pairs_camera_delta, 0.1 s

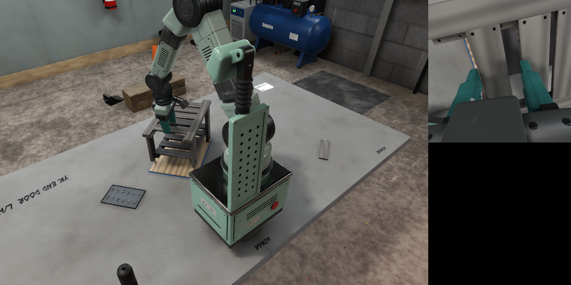R -178 -69 1180, 5 69 72, 22 -72 66, 54. Camera 1644, -2 -79 -61

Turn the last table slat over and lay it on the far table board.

position x=+1 y=-3 z=+4 rotation rx=-0.1 ry=+0.1 rz=+0.0
